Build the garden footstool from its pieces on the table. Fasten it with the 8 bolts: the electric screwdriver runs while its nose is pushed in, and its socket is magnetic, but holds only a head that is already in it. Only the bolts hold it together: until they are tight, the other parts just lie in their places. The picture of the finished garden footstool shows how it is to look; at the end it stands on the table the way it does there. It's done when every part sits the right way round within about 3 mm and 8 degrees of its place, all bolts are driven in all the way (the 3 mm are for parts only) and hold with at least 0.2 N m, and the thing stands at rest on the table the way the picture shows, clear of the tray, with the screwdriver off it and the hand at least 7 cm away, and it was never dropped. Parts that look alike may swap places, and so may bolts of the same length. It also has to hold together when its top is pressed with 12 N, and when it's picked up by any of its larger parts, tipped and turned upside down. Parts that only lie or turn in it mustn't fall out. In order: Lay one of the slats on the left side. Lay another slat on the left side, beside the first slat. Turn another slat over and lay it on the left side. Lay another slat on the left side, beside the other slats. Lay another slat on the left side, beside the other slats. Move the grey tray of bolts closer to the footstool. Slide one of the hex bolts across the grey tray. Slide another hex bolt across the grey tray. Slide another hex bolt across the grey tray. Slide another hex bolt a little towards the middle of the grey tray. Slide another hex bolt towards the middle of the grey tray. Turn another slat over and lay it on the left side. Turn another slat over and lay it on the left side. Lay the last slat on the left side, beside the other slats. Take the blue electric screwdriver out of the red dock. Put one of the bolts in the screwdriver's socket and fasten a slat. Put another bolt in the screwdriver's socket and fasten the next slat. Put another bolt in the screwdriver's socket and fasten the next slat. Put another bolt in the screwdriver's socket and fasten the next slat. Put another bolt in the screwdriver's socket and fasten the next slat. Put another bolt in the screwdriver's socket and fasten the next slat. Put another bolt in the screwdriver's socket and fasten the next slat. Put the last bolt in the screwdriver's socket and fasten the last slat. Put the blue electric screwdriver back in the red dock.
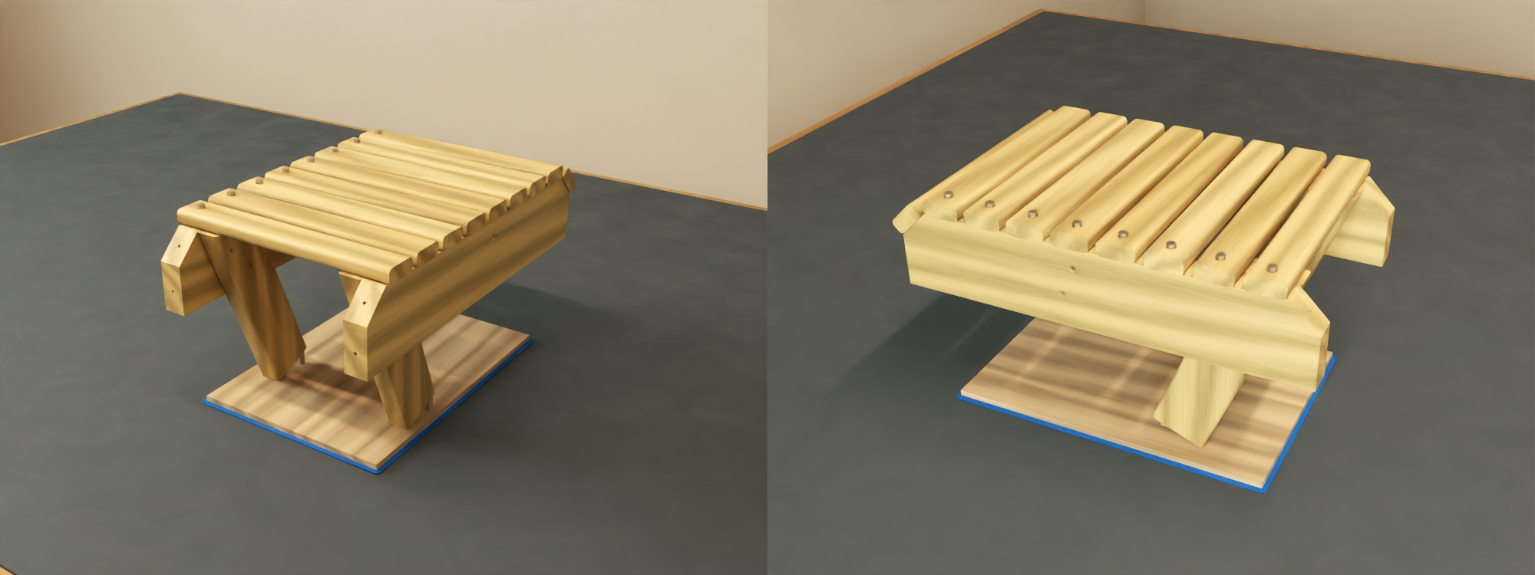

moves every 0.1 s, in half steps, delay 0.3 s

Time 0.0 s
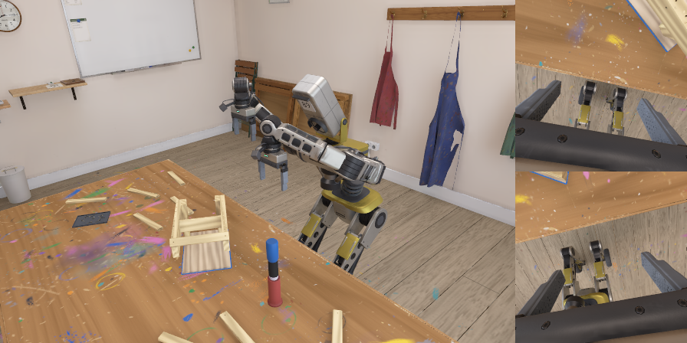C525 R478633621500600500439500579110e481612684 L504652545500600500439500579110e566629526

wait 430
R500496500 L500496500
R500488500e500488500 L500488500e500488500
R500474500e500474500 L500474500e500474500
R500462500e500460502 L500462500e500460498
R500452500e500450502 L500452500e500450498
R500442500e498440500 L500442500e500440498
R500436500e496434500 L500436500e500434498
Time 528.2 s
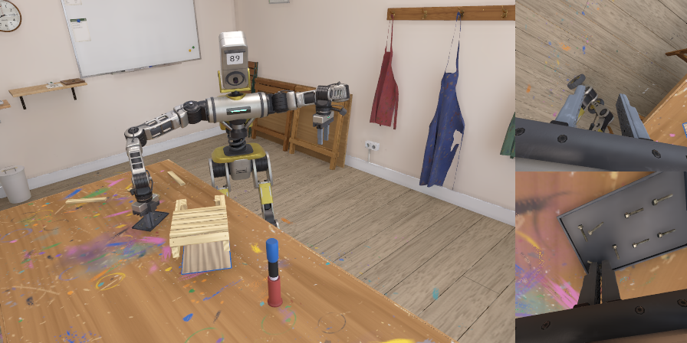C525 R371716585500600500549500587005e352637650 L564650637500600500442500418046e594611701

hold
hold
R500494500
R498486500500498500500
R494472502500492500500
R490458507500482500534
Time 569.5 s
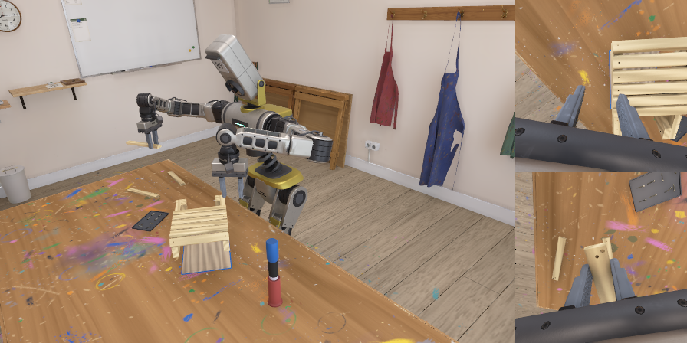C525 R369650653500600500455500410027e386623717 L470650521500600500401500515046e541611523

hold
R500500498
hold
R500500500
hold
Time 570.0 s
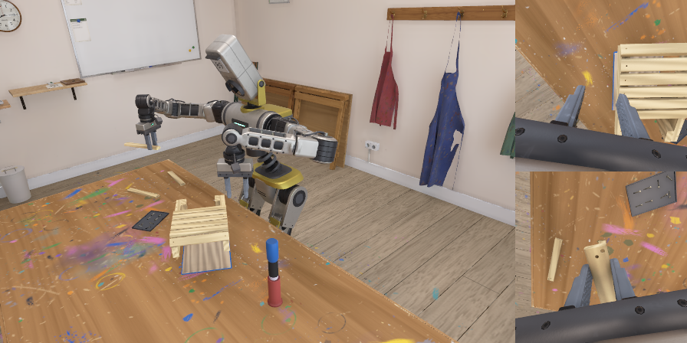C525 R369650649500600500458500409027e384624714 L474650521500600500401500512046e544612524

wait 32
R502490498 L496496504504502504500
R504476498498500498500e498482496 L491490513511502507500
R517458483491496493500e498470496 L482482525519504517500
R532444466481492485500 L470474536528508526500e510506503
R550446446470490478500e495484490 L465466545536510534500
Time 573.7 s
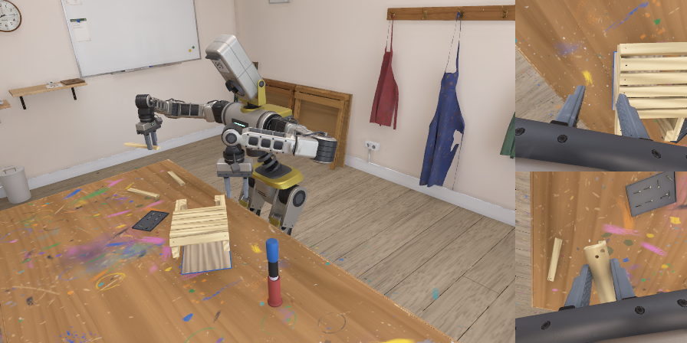C525 R369650649500600500458500409027e384624713 L474650521499600501401499513046e544612524

R563454433462488473500 L461462549541512537500e512516505
R569460429456486471500e500496502 L458456553541510539500
R571472427454484469500 L460460555541510539500e512520503
R571474425452486471500 L456456555539510541500
R573480425452486471500 L458460555537510541500
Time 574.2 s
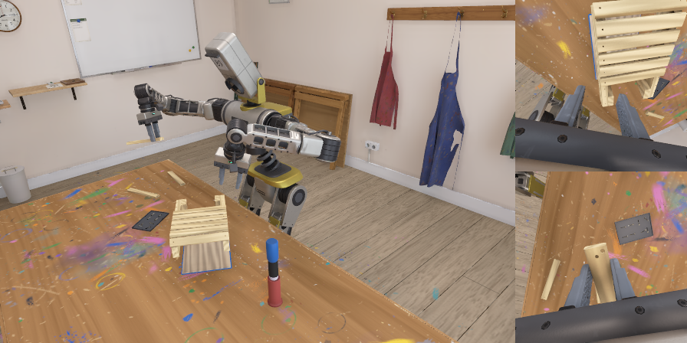C525 R379637638515597481464487408027e382619711 L466642531476593529406471516046e547612525

R571480427450488471500 L458460553535508540500
R571482429448488474500e505522510 L460466551535506538500
R569482429448490476500 L461476547528504532500e502510500
R567480429448492476500e502534496 L467484540520502523500
R567482429446494476500 L476492532511502513500
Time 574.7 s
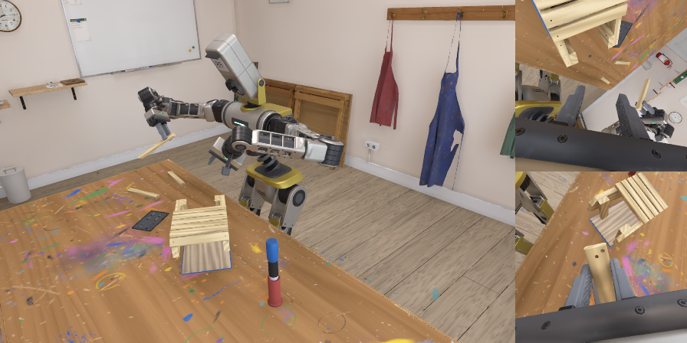C525 R398631619543573447468458415027e383624711 L455631545451563560425435507046e550616525

R567488429446494476500 L485504521506500506500
R567490431446496478500
R567492433446498478500 L500502502
R566494435446500478500
R563498433446502478500
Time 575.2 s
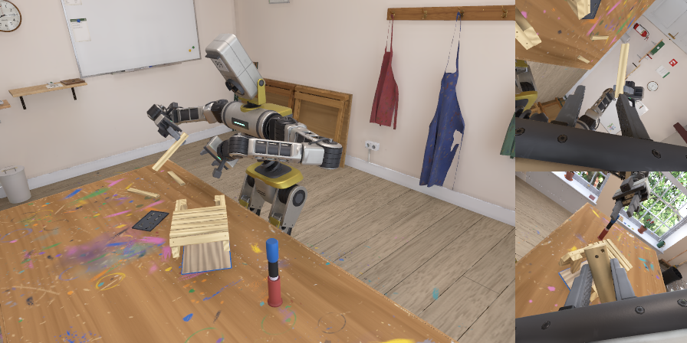C525 R417626600560531426462430439027e383633708 L447628555443543570438422497046e549618525

R560504438448502480500
R554510444452504479500 L500500500
R543520455461504483500
R532526468471504486500
R521526480483504493500
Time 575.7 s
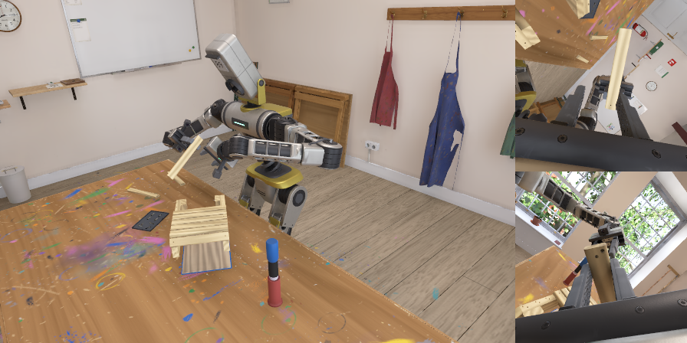C525 R434625583562481424447419476027e389661691 L447628555443543570438422497046e549618525

R509522491
R502514498498500500500
hold
hold
hold
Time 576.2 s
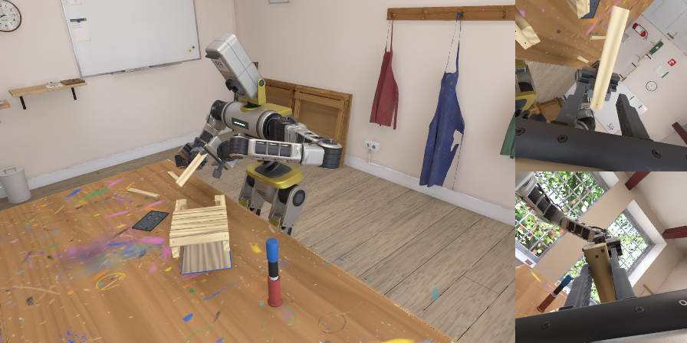C525 R441631575557458429438422497027e408681680 L447628555443542570438422497046e549618525

hold
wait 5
L496502504
L493506509
L483514521
L472520532500502500500
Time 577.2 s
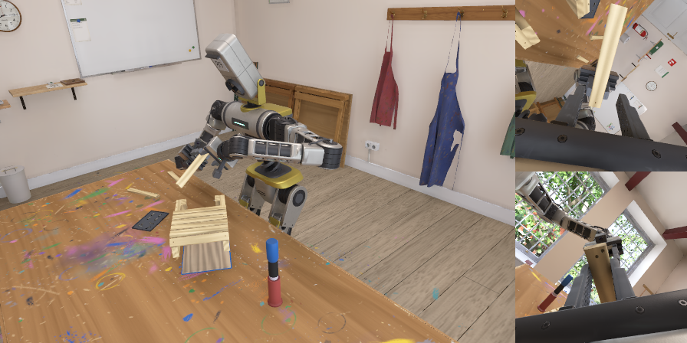C525 R441631575557458430438422497027e409682680 L447628555443542570438422497046e549618525

L467524540
L465526543
L469524538
L474520530e473496494
Re492502501 L481514521
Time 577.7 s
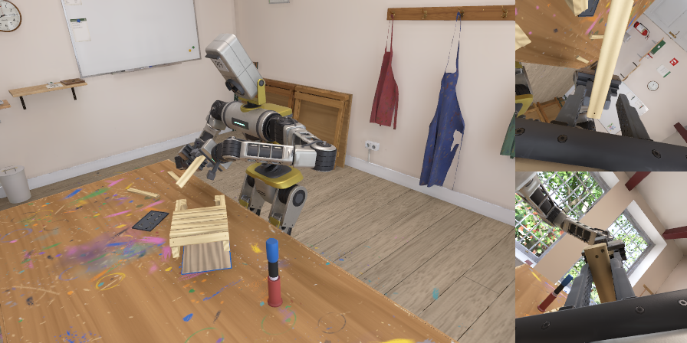C525 R441631575557458430438422497027e409682680 L440633563443542571438422497046e544619523

L489506515e488496497
Re494504498 L495504508
Le500494500
hold
L500498498500500500460
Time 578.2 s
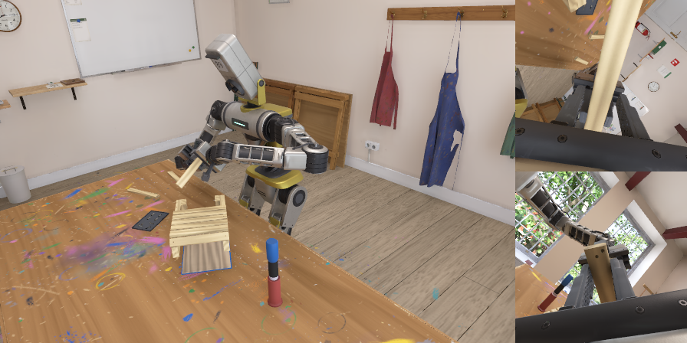C525 R441631575557458430438422497027e408682681 L435636569443542571438422497046e538619521

L500502500500500500460
L500500498500500500463
L500500500
hold
hold
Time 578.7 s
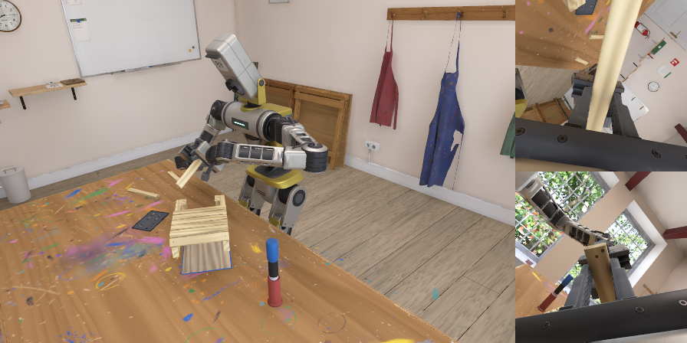C525 R441631575557458430438422497027e408681681 L435637570443542571438422497027e537619521

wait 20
R500500500500500500519
hold
hold
hold
hold
hold
R498500502 L502498498
R493506511 L507496489496500500500
R484514523500500502500 L513498483486502501500
R471522542501502510500 L515508479468506500500
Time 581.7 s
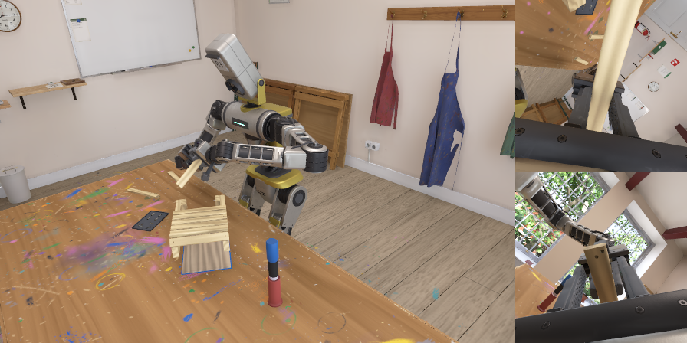C525 R441631575557458430438422497046e408681681 L435637570443543571438422497027e537619521

R460530561503506520500 L513518479452512499500
R453538575504508530500e482476591 L509526479442518496500
R456542581505508538500 L507532481437520494500e468470496
R458544583505508544500 L505534484437524492500
R458542583505506548500 L505534486437528490500
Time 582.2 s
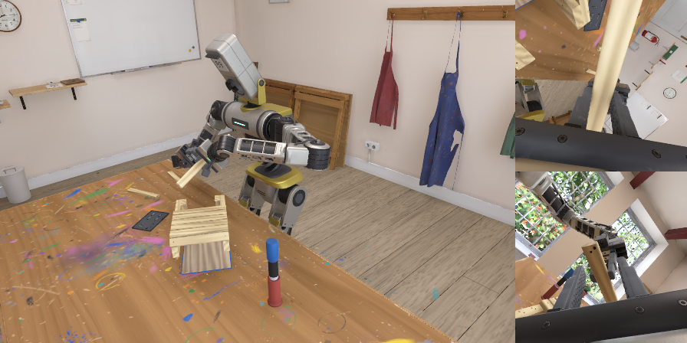C525 R435636583558463428444417497046e407680691 L438638565446557562439423517027e538616522

R458544583506504550500 L505538486439530486500
R460544583506502552500 L505538486441530484500e442464502
R460544583506498554500 L505538488444532480500
R460542583506496554500 L503540488446534478500
R460542581506494554500e514430561 L503542488450536473500
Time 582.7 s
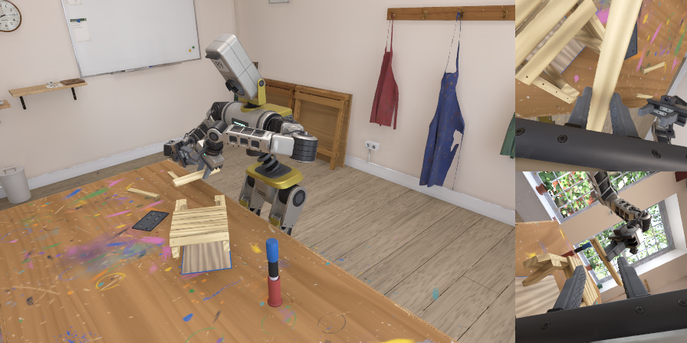C525 R423647606563492422481402495046e405666717 L439647561463588531444453568027e527609521

R462542581506490556500 L503544488452536471500
R460542583508488556500 L503546490456534469500e417478524
R458540585508486554500 L503550492462530469500
R460540587508482554500 L502548494470522476500
R460542585510480553500 L500544496481514483500
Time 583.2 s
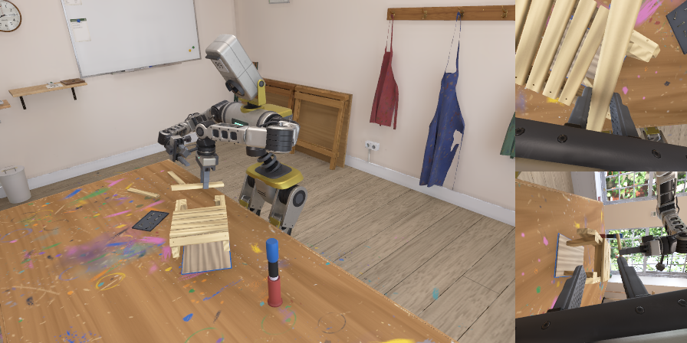C525 R413658628561527425530405490046e408647735 L440658557488599492467503594027e508601523

R458544583512478551500 L502534498491508493500
R456542583512476551500 L502522500
R456540585514472549500 L502510500500500500500
R456540587515470547500
R456540587517468547500
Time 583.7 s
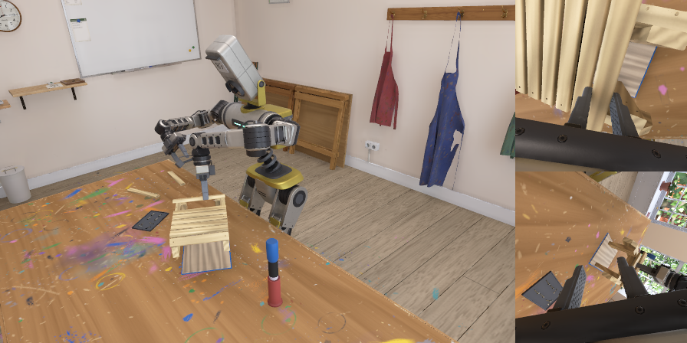C525 R402669650551560438572431493046e417648741 L441670556503595470487531594027e493601528

R458538587519466545500e523498510
R458538589521464543500
R458540589521464541500
R458542587523462538500
R460542585525462536500
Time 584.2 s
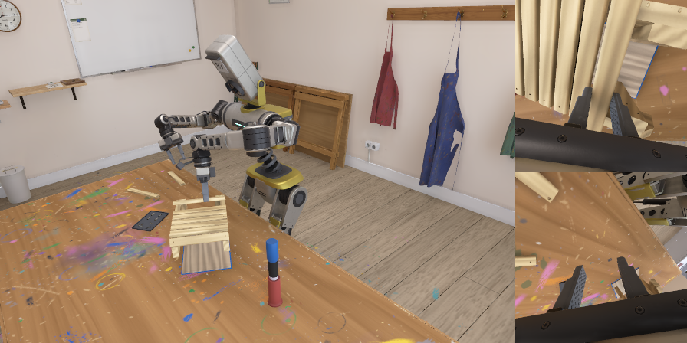C525 R391679673533585460594468510046e423650743 L441672556503595470488531594027e493601528

R462544583526462532500
R463544577526466526500
R470542562522472521500
R479538546517480515500
R488530527511488509500
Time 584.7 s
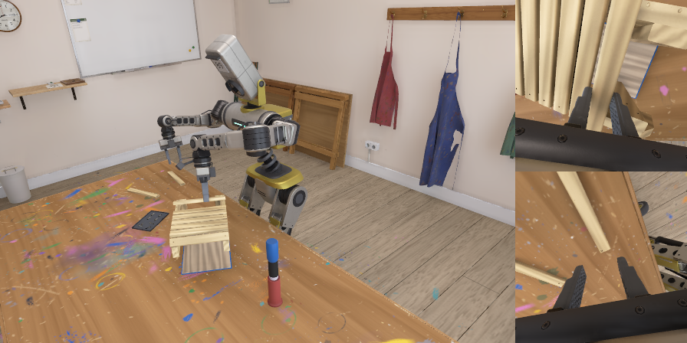C525 R380690695511598486592495540046e430650746 L441672556503595470488531594027e492601528

R493522513
hold
hold
hold
hold
